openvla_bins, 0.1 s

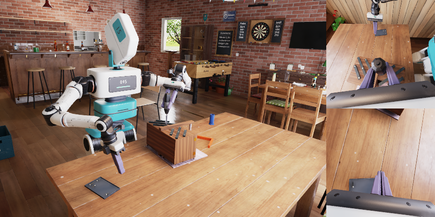R -202 300 1086, 23 91 35, 71 10 -70, 2. L 18 -13 1362, -35 91 -21, -83 -19 53, 34. Base. Camera 1457, 4 -95 -30

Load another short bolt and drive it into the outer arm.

135 120 135 134 138 118 0 128 128 128 128 128 128 48 128 128 128
